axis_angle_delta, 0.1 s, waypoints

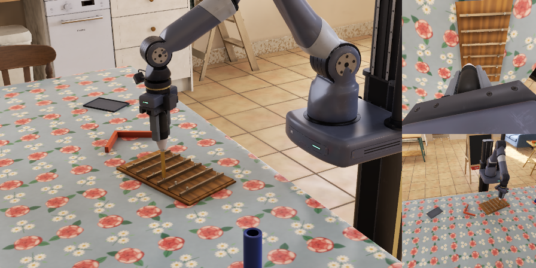R 573 -64 155, 0 0 -100, -85 -53 0, 36. Base. Camera 1099 1287 773, -39 -83 -40, -90 44 -3

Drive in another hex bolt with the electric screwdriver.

position: -0.1 0.0 -0.5; gripper: 0.0
base: 0.1 0.0 0.0
